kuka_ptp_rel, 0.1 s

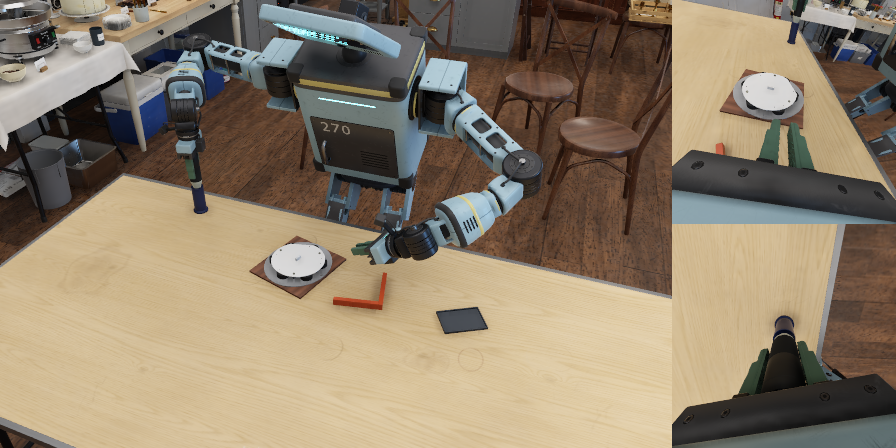R joints 99 106 -89 133 -96 77 -78, 274 -468 147, 0 0 -100, -96 -27 -1, 38. L joints 97 55 -99 100 -37 52 -93, 427 139 119, -22 -84 -50, -97 26 -1, 12. Torso joints 432. Base. Camera 1605 540 1090, -76 -30 -58, -37 93 0

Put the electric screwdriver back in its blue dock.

R: GRIP(20.1)
